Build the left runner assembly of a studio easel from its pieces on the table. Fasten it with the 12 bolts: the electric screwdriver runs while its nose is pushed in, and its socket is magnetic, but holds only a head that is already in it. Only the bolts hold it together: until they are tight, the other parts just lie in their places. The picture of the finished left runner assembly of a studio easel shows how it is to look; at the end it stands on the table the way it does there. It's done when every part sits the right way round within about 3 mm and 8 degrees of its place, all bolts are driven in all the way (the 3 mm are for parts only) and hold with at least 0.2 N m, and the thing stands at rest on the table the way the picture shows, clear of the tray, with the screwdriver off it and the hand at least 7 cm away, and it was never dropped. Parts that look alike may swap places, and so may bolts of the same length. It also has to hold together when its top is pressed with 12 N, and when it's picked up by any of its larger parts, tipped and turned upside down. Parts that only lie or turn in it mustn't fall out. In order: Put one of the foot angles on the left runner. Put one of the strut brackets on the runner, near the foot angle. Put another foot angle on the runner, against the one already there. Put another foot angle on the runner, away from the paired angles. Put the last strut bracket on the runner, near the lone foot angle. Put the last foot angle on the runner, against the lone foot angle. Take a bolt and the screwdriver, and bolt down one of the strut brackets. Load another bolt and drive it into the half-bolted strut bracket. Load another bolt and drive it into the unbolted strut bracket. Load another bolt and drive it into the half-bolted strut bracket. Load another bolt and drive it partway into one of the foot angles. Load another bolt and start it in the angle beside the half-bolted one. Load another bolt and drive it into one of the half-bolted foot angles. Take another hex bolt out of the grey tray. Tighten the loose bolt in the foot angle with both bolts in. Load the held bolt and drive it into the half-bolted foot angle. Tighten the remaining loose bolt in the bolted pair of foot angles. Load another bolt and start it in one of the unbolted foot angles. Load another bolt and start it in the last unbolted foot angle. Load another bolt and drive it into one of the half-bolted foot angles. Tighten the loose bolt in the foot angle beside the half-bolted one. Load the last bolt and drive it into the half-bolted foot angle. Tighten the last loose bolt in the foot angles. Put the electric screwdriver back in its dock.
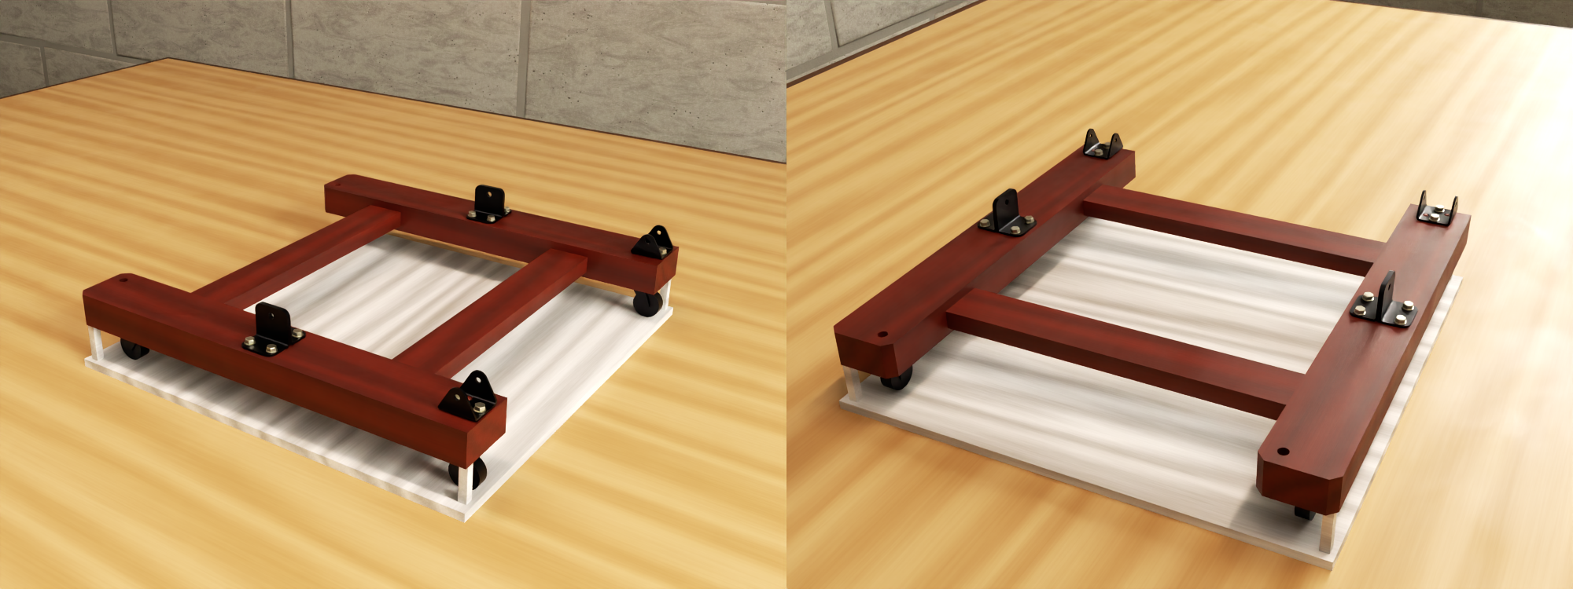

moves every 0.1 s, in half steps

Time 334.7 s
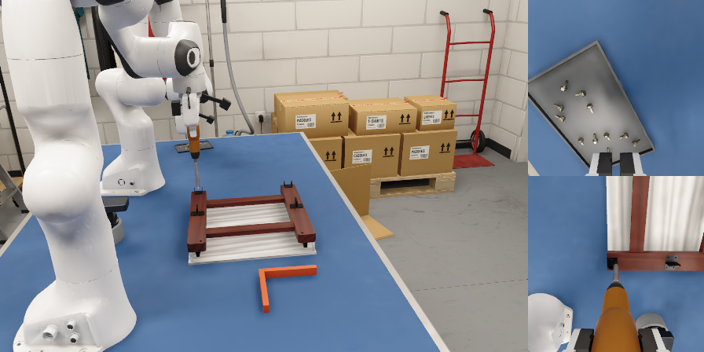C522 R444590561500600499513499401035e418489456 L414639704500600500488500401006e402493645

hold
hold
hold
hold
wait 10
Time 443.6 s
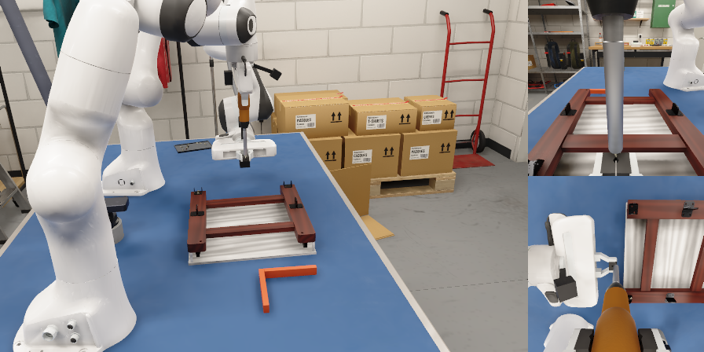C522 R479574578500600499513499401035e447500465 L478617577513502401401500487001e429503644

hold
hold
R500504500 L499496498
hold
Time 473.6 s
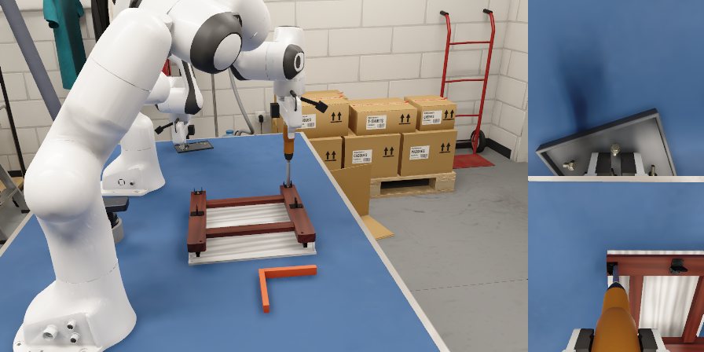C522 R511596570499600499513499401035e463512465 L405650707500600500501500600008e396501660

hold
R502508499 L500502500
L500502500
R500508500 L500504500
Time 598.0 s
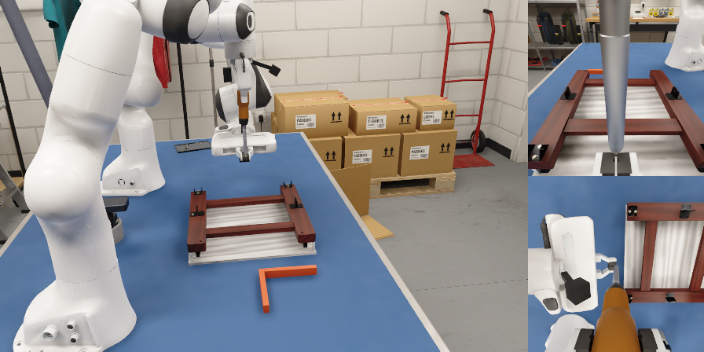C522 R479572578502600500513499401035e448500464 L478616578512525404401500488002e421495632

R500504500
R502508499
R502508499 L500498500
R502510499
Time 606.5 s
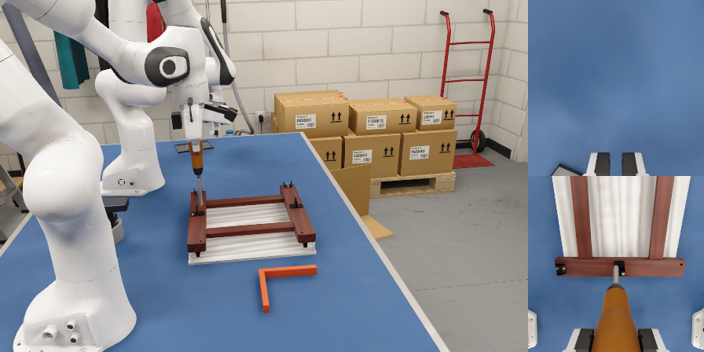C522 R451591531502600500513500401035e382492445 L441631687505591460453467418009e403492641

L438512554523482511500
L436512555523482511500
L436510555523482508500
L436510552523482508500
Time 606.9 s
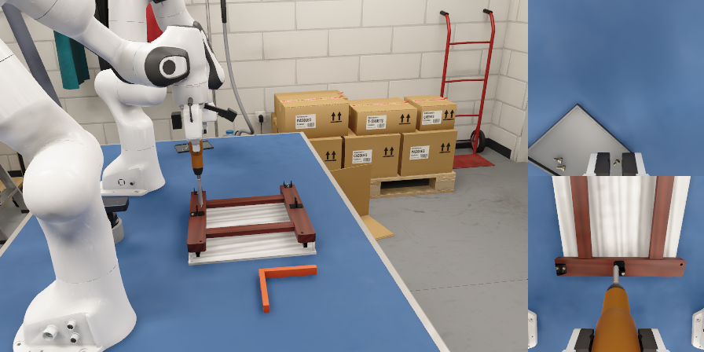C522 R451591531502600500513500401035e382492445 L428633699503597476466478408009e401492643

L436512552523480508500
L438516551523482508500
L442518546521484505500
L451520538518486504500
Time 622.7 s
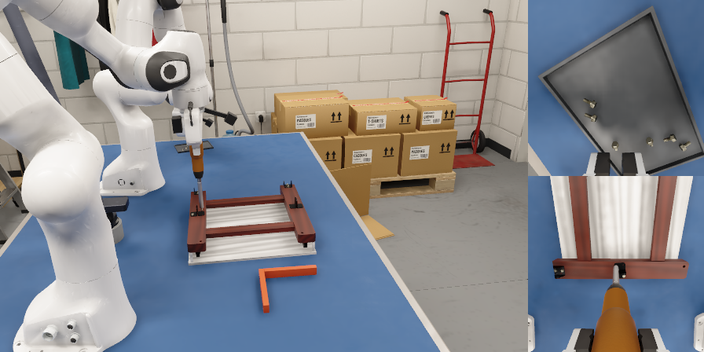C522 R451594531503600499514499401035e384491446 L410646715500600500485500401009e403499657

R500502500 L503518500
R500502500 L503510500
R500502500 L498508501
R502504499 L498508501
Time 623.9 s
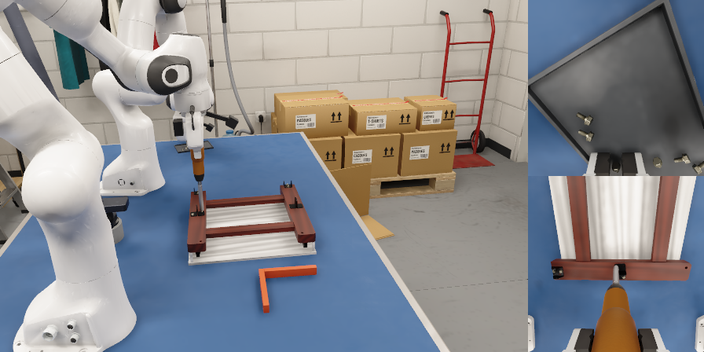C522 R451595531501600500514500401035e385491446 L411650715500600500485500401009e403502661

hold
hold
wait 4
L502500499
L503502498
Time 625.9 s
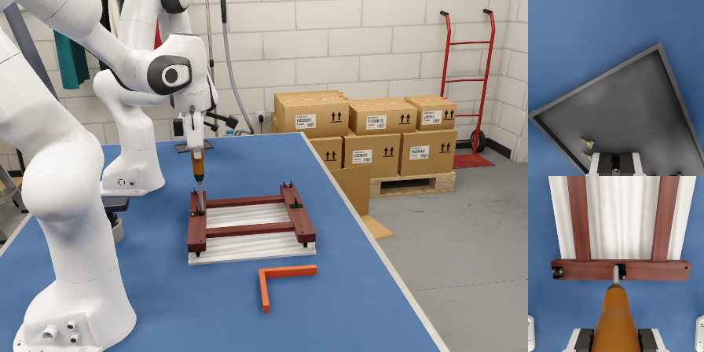C522 R451595531501600500514500401035e385491446 L416650714500600500485500401006e406503660

L500500500500502500514
L500500500500500500503
L500500500500500500500
L498500501
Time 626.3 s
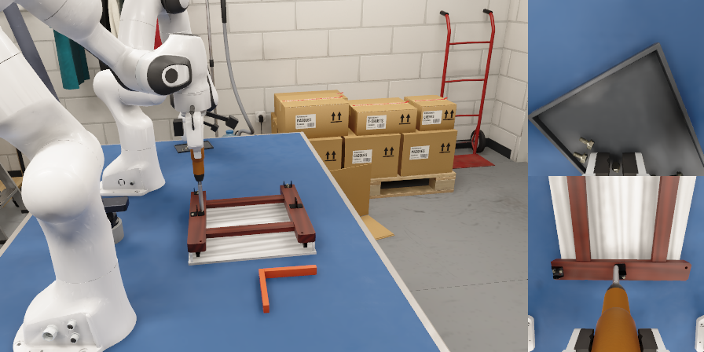C522 R451595531501600500514500401035e385491446 L416650714500600500485500401008e406502660

L496500501
L491500502
L490500500
L490500500
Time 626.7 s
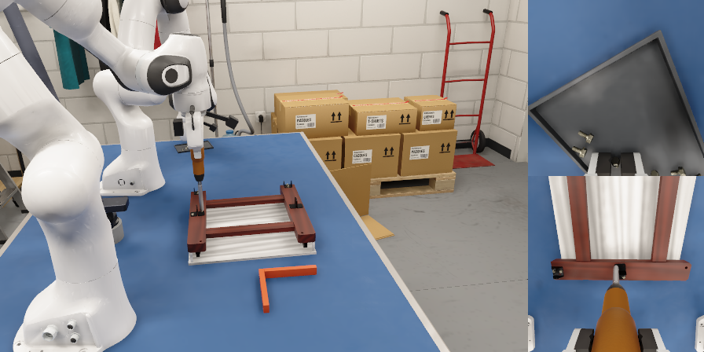C522 R451595531501600500514500401035e385491446 L414650714500600500485500401008e405502660

L490500500
L490500503
L491500502
L490500500
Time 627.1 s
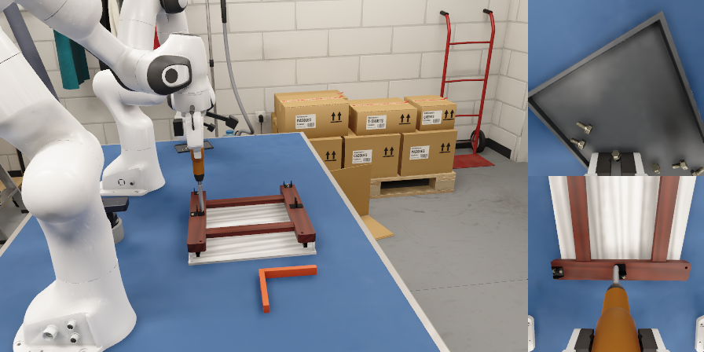C522 R451595531501600500514500401035e385491446 L412650715500600500484500401008e404502660

L490500500
L492500503
L495502504
hold
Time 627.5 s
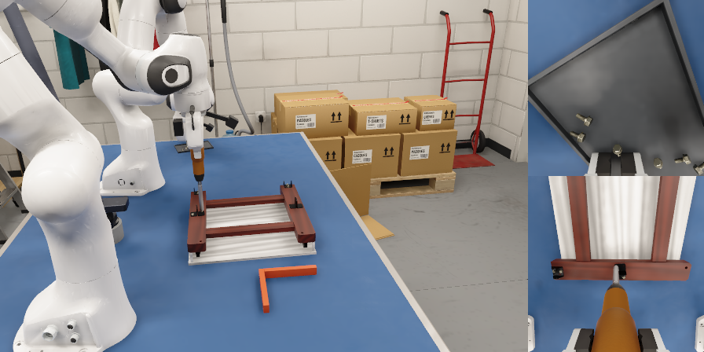C522 R451595531501600500514500401035e385491446 L411650715500600500485500401008e404502661

L499504498
hold
hold
L500504500
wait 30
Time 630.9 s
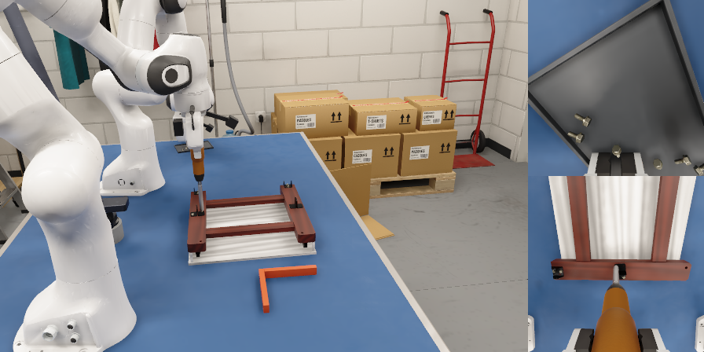C522 R451595531501600500514500401035e385491446 L411650715500600500485500401008e404503661

hold
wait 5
R500504500
R500508500 L502500499
R500508500
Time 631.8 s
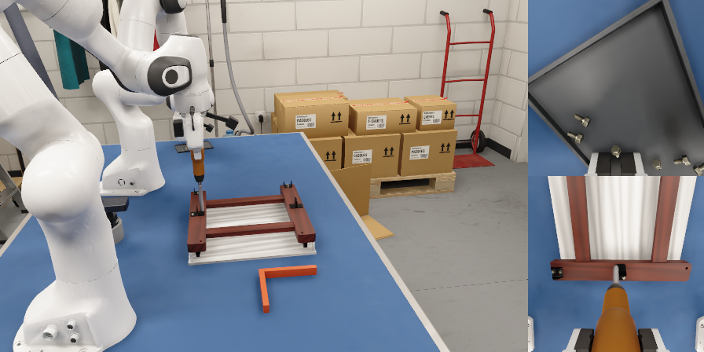C522 R451596531501600500514500401035e385491447 L411650715500600500485500401008e404503661

R500508500
R500508500
hold
hold
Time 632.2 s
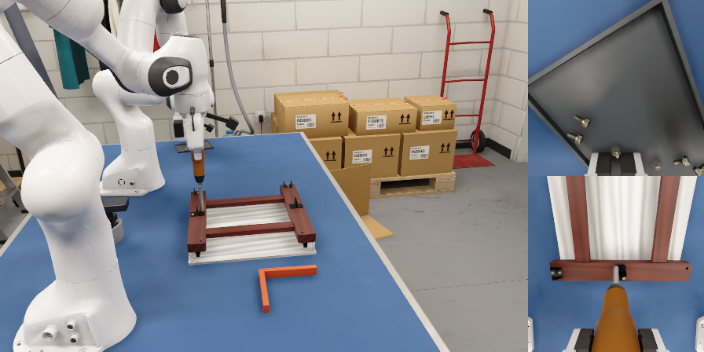C522 R451596531501600500514500401035e386491447 L411650715500600500485500401008e404503661

L500500500500500500492
hold
hold
hold
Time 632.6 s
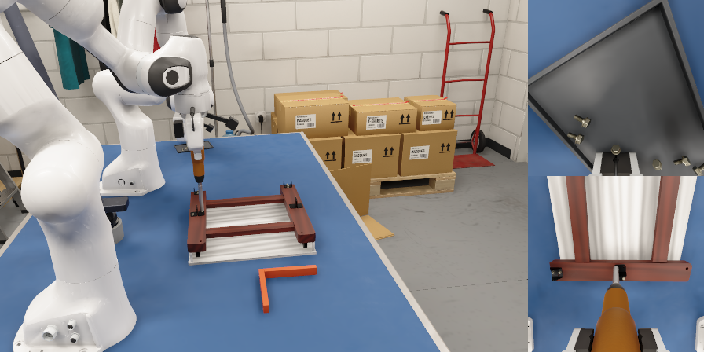C522 R451596531501600500514500401035e386491447 L411650715500600500485500401002e404503661

hold
hold
hold
R499508498
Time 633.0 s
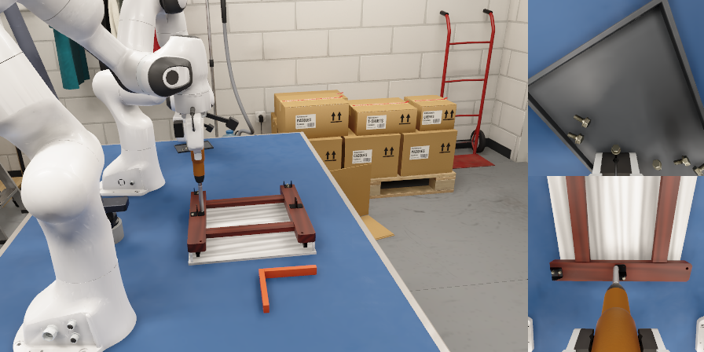C522 R451596531501600500514500401035e386491447 L411650715500600500485500401002e404503661

hold
L502494499
L505486496
R499502498 L514474489497504500500
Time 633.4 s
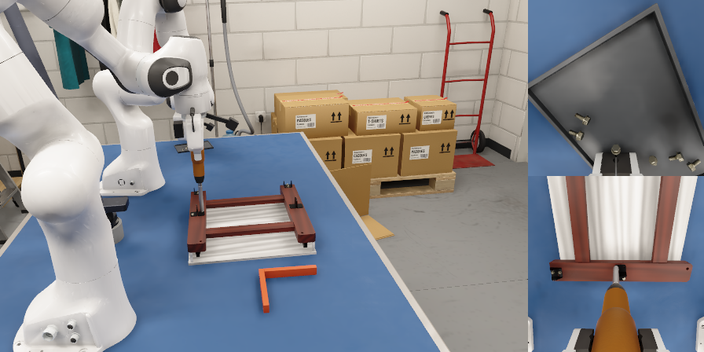C522 R451596531501600500514500401035e386491447 L412648714500600499484499401002e404502659

R500498500 L526466478492508499500
R502492499 L544462462486512498500
R502486499 L561466448482518496500
R502478499 L570474441479522495500
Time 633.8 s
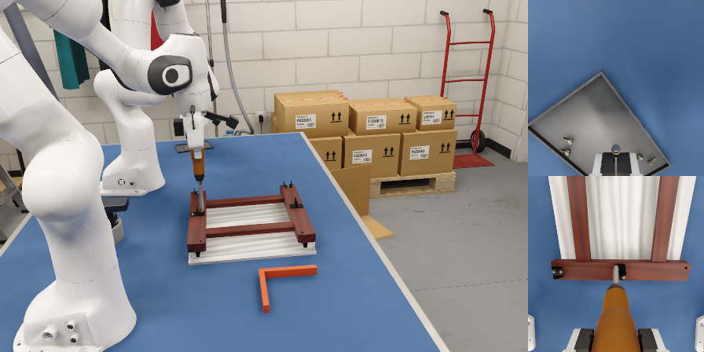C522 R451594531501600501513500401035e385491446 L422641705501599489473490404002e403496650

R500476500 L574480438478522494500
R500482500 L575484437477522492500
R500486500 L578486437476522491500
R498490501 L580486436476520491500
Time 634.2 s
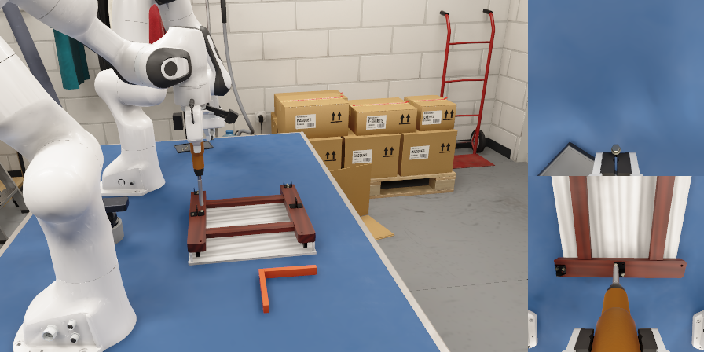C522 R451591531501600500513500401035e383491445 L438638692503596473458476412002e405494645

L581484435477520489500
R500498500 L580484433478522487500
L578486435478522487500
L578484437478520487500e512504503
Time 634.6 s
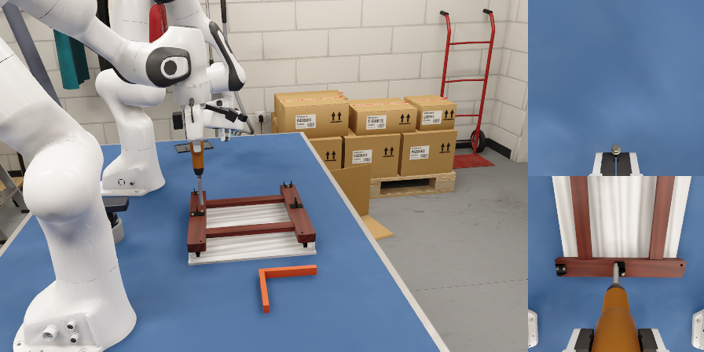C522 R451591531501600500514500401035e383492445 L454635677505590457443467425002e408494642

L578482437477518485500
L576480434477518485500
L572480429477518482500
L563480424477518482500
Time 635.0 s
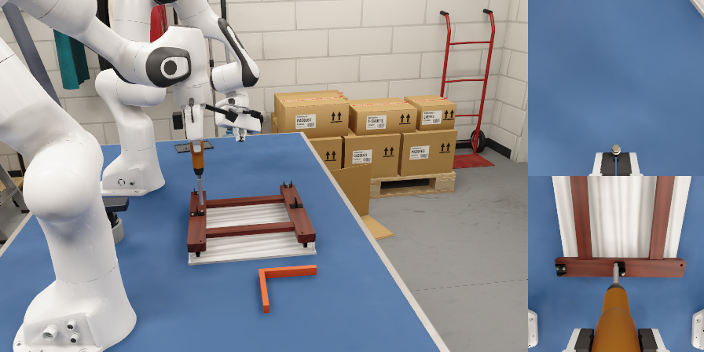C522 R451591531501600500514500401035e383492445 L468631665507583444431464438002e411495642

L555482420477518482500
L543484414477516482500
L531486407479516481500
L519486404477514479500
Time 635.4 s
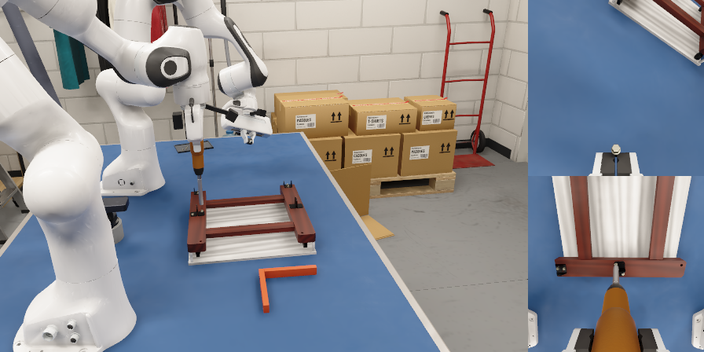C522 R451591531501600500514500401035e383492445 L478627644509571430418465455002e414495640

L512488402477514479500
L505486399477514479500
L503484396479514478500
L502484399479512478500
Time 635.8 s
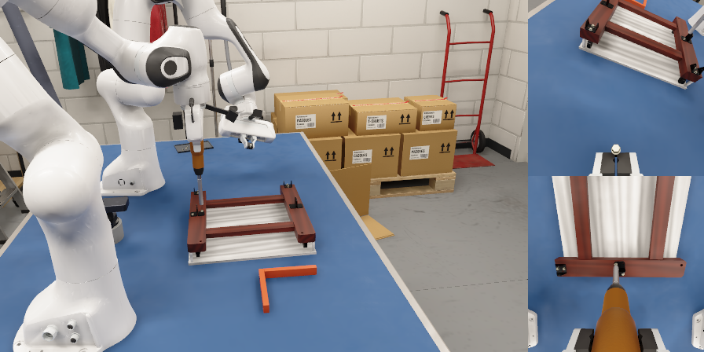C522 R451591531501600500513500401035e383492445 L479624625510559420410472467002e415494637

L502484399477512479500
L504484400479510478500e508502497
L502484399478510477500
L499486401478508477500
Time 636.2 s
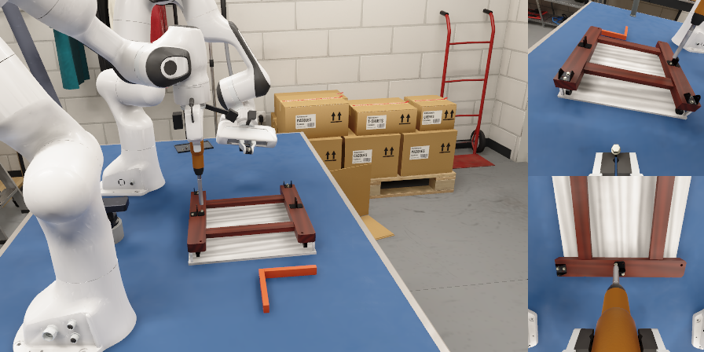C522 R451591531501600500514500401035e383492445 L479621601511542410403484481002e416494635

L496486401479508478500
L497484408481506477500
L497484418482506479500
L499488438487504485500
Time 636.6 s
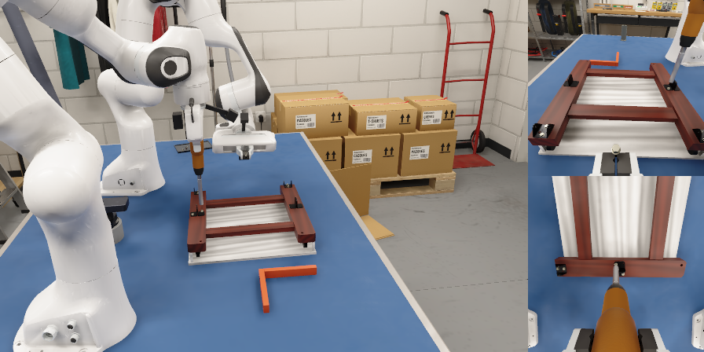C522 R451591531501600500514500401035e383492445 L478617582512528405401497487002e420495633

L501494457490502490500
L502496479
hold
hold
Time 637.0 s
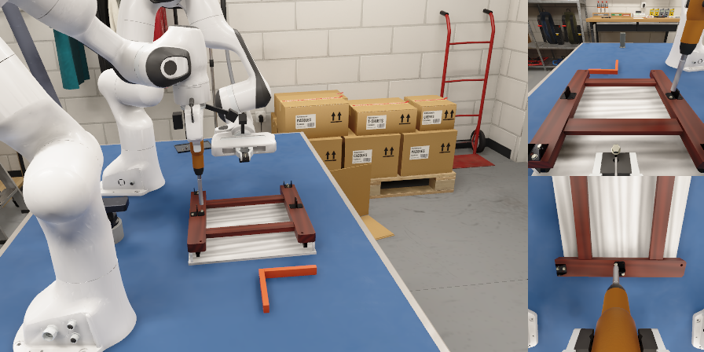C522 R451591531501600500513500401035e383492445 L478617578512525404401500487002e421496634

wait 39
R500496500
R500490500e491504502
R500484500
R501478502
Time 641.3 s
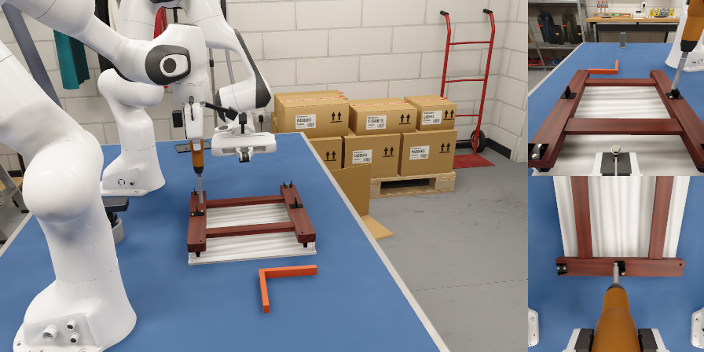C522 R451590531501600500513500401035e381492444 L478617578512525404401500487002e421496634

R502474506
R507474512
R515476524
R525472541
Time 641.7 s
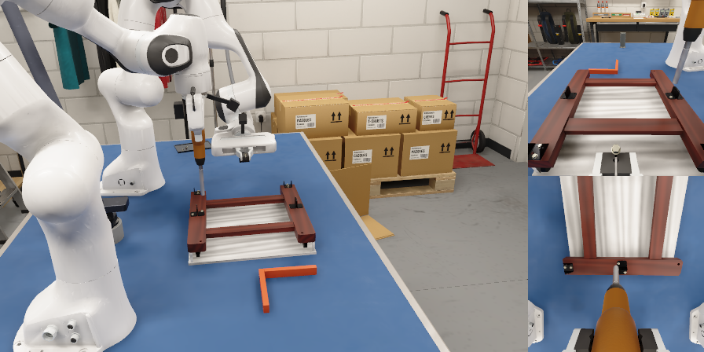C522 R453584533501600500514500401035e382492445 L478617578512525404401500487002e421496634

R533466555
R540462567
R543460575
R542462581502500499500
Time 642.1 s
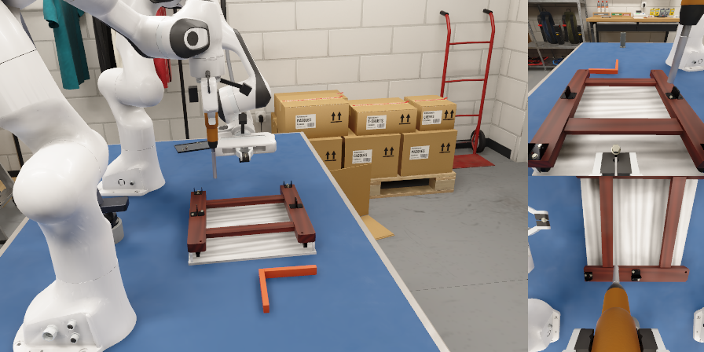C522 R461577547501600499513499401035e397489452 L478617578513525404401500487002e421496634

R541462582
R539462580
R543460578
R546464576
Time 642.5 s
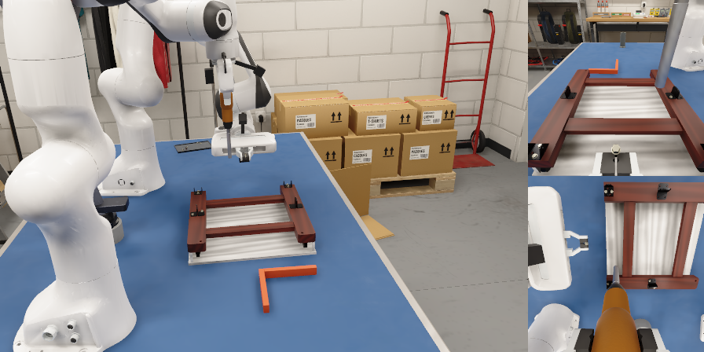C522 R470568564502600500513499401035e427489454 L478617578512525404401500487002e421496634

R542476571
R535492561502500499500
R524504547
R513510528 L500500500
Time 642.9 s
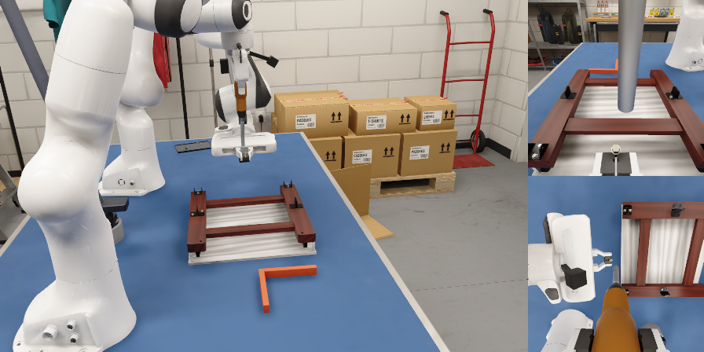C522 R478566576502600500513499401035e446498461 L478617578512525404401500487002e421496634

R504510512
R499504506
hold
hold
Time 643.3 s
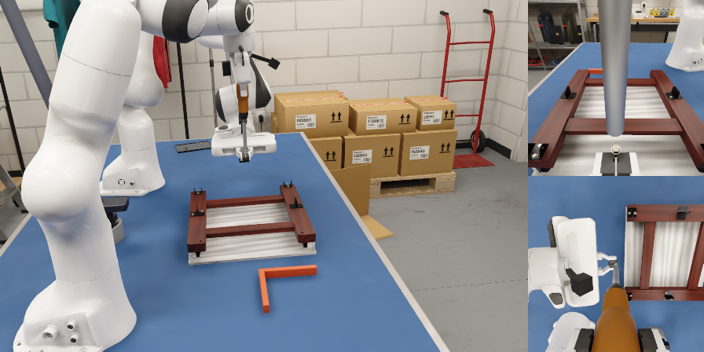C522 R479567578503600500513500401035e448499462 L478617578512525404401500487002e421496634

hold
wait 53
R500502500
R500506500
R499512498
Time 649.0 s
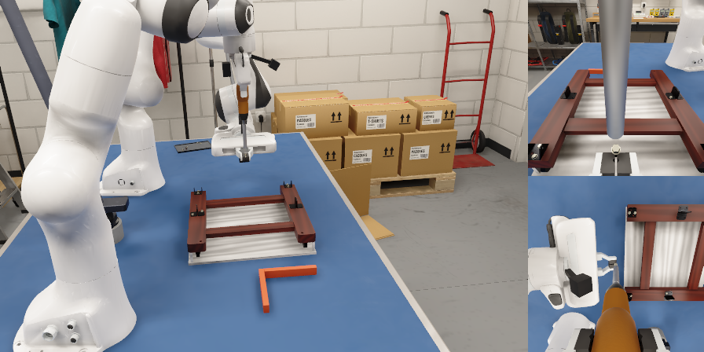C522 R479568578503600500513500401035e448499462 L478617578512525404401500487002e421496634

R499516498502500499500
R499514498
R499510498
R500506500
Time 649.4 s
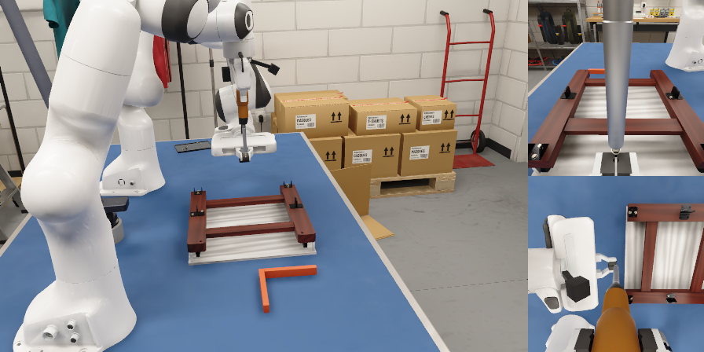C522 R478571578503600501513501401035e448499462 L478617578512525404401500487002e421496634

R500504500
R500504500
R500504500
hold
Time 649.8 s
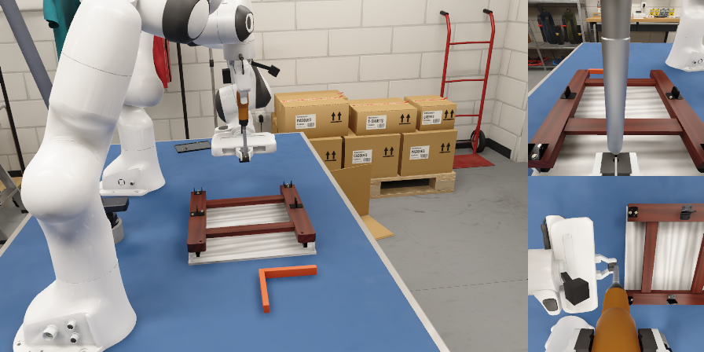C522 R478573578503600501513501401035e448500462 L478617578512525404401500487002e421496634

R498502501
R498504501
R499508498
R500510497
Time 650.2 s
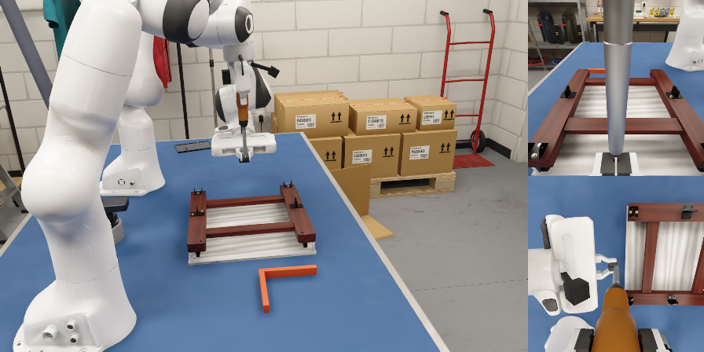C522 R478573578503600501513501401035e448500462 L478617578512525404401500487002e421496634

R502510499 L502496499
R502510499
L500496497497500500500
R499510498 L500496497486500498500
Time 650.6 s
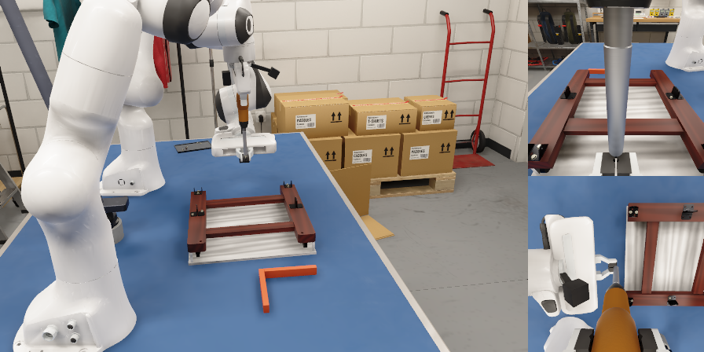C522 R478574578503600501513500401035e448500462 L478617578512523404401500487002e422496634

R500510500 L500496497475500496500
L499496496468500494500
L499496496466500495500
R502508499 L500496497478500497500
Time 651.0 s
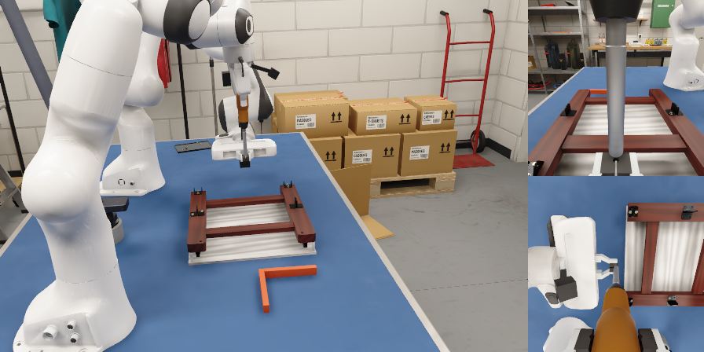C522 R478574578503600501513500401035e448500463 L478617577512502401401501488002e428504646

hold
R502504499 L499496498498500501500
R500502500
hold
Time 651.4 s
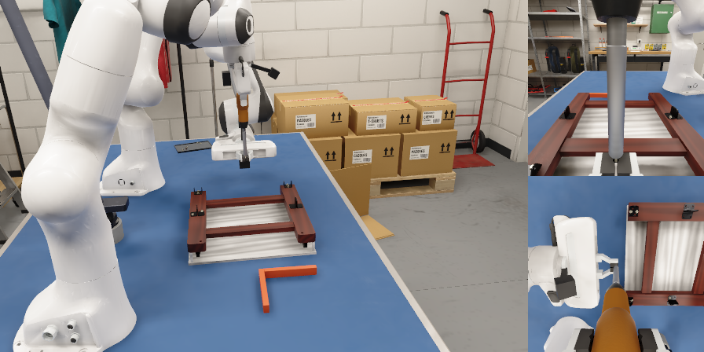C522 R478574578503600501513501401035e449500463 L478616577512500401401500488002e429506648

L500498500
hold
hold
hold
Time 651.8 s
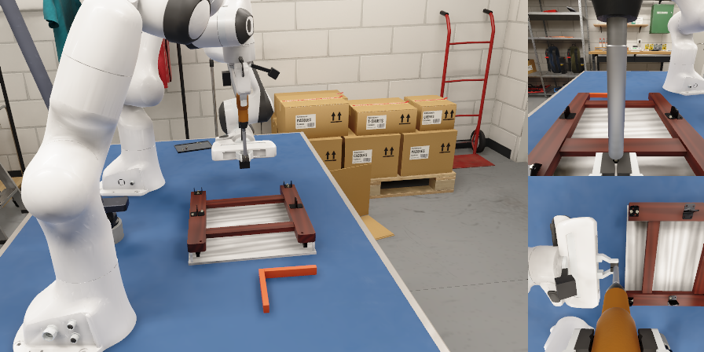C522 R478574578503600501513501401035e448500462 L478617577512500401401500488002e429506648

hold
hold
hold
hold
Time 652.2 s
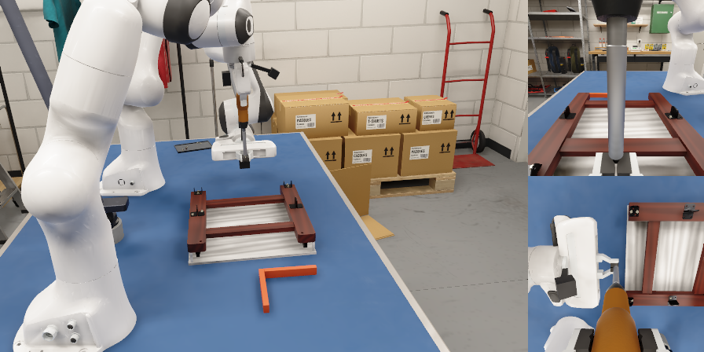C522 R478574578503600501513501401035e448500462 L478617577512500401401500488002e429506648

hold
hold
hold
hold
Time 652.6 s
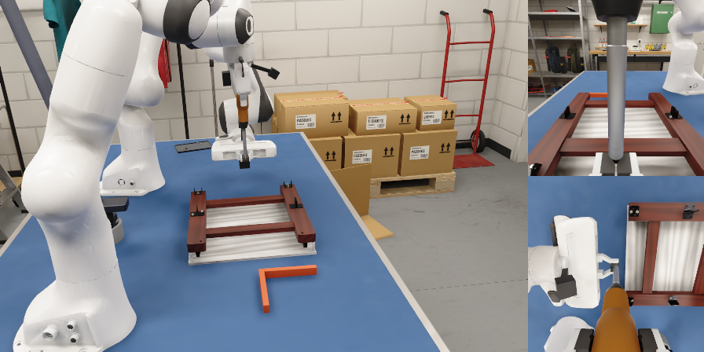C522 R478574578503600501513501401035e448500462 L478617577512500401401500488002e429506648

hold
hold
hold
hold
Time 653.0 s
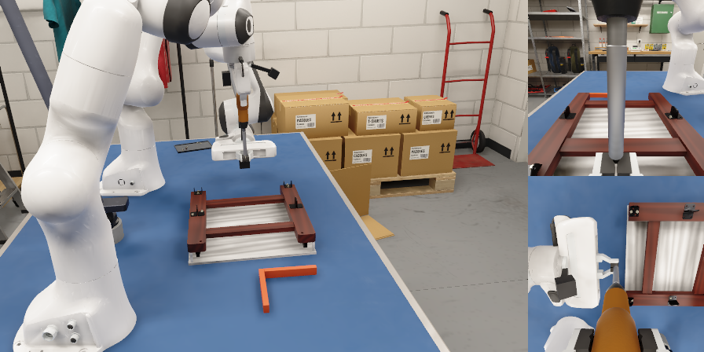C522 R478574578503600501513501401035e448500462 L478617577512500401401500488002e429506648

hold
hold
hold
hold
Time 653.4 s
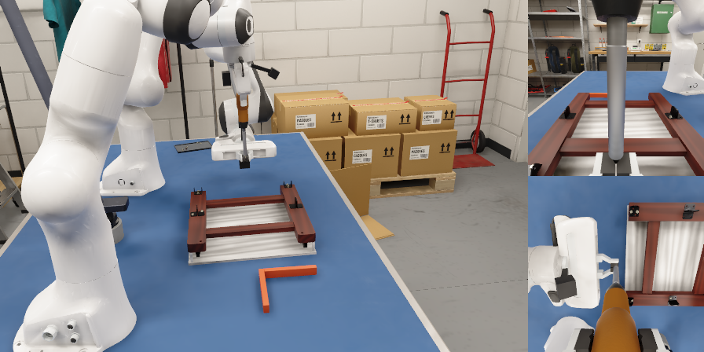C522 R478574578503600501513501401035e448500462 L478617577512500401401500488001e429506648

hold
hold
hold
hold
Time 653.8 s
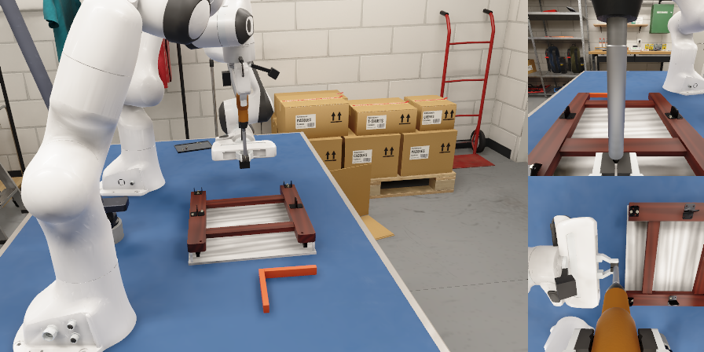C522 R478574578503600501513501401035e448500462 L478617577512500401401500488002e429506648

hold
hold
hold
L500498500500500500515
